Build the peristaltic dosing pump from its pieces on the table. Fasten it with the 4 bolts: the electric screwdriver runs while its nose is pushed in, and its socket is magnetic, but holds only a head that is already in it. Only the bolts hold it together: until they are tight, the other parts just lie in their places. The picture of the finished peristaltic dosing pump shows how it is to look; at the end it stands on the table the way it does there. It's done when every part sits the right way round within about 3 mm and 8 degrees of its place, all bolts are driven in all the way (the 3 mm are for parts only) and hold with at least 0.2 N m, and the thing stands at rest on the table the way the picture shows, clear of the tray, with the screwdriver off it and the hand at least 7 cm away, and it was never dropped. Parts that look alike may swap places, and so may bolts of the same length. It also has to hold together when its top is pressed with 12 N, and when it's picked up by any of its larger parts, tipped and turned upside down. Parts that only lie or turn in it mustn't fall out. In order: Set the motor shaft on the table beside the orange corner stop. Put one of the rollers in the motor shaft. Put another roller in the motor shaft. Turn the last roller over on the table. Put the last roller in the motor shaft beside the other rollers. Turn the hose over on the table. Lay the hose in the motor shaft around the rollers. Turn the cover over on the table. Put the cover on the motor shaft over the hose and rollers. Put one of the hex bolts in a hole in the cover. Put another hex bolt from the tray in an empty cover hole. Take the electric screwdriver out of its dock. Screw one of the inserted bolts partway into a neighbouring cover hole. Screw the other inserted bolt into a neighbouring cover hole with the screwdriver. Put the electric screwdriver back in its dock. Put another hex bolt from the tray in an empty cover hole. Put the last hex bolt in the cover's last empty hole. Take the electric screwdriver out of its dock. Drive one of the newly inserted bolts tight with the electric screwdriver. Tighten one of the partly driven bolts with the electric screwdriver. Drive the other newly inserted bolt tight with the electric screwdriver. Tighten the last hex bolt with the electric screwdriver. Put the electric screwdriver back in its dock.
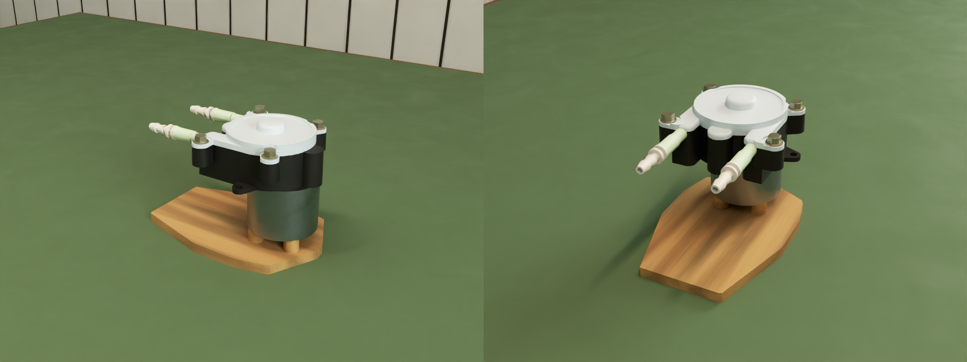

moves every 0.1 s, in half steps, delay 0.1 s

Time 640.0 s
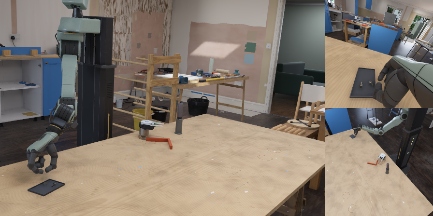C513 R395643569520594472426495433000t522543629i525570631m508552590r487548580e384606691

hold
hold
hold
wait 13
R501504496
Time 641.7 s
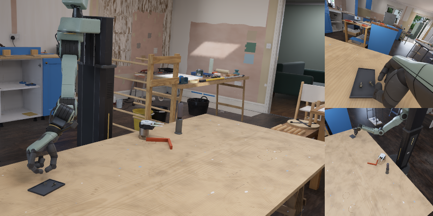C513 R395643569520594472426495433000t522543629i525570631m508552590r487548580e384606691

R505512491
R507520486
R506526483
R505526487
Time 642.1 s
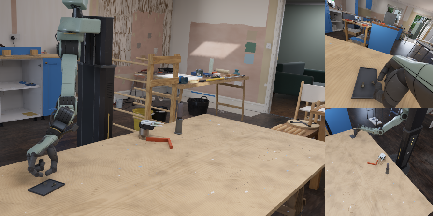C513 R396646566520594472426496433000t522543629i525570631m508552590r487548580e385604689

R503522492
R501516498
hold
hold
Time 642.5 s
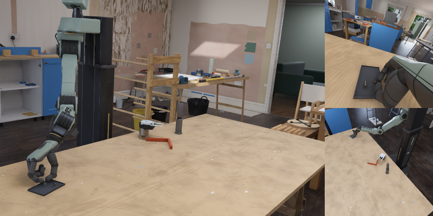C513 R397650565520594472426495433000t522543629i525570631m508552590r487548580e385602688

hold
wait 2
R500502500
R502504501
R502504501
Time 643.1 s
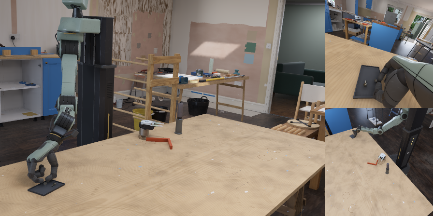C513 R397651565520594472426495433000t522543629i525570631m508552590r487548580e385602688

hold
R500502500
R500504500
hold
R500500500
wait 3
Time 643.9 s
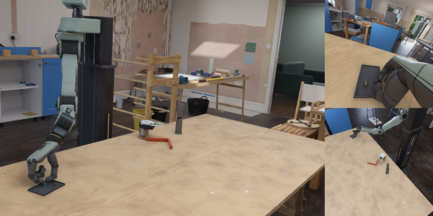C513 R397651565520594472426495433000t522543629i524570631m508552590r487548580e386602688

Ri499500501
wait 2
R503500499
R503500497
R505502493
R505500493
R504498495i500500499
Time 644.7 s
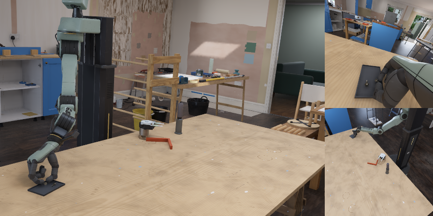C513 R397651564520594472426495433000t522543629i524570631m508552590r487548580e386601687

hold
hold
hold
hold
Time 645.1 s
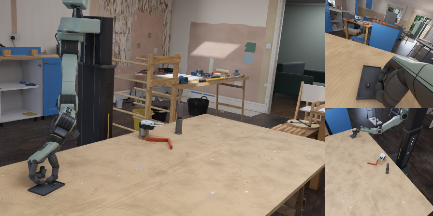C513 R398651564520594472426495433000t522543629i524570630m508552590r487548580e386600686

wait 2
R500502500
R500504500
hold
R500504500
